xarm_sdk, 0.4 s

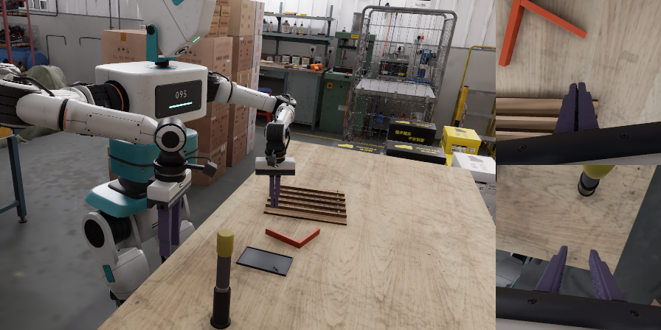R 420 -331 177, 0 0 -100, 34 -94 0, 38. L 388 215 71, 3 9 -100, -86 -51 -7, 2. Base. Camera 982 -924 678, -50 80 -35, 83 55 7
right.set_servo_cartesian([420.0, -331.3, 177.3, 179.9, 0.3, 20.1])
right.set_gripper_position(251)
left.set_servo_cartesian([387.8, 215.1, 71.4, -175.8, 3.5, -59.2])
left.set_gripper_position(12)
base.move(0.0, 0.0, 0.0)

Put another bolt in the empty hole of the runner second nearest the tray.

right.set_servo_cartesian([420.0, -331.3, 177.4, 179.9, 0.3, 20.0])
left.set_servo_cartesian([355.5, 278.1, 75.3, -177.6, 19.9, -63.5])
left.set_gripper_position(0)
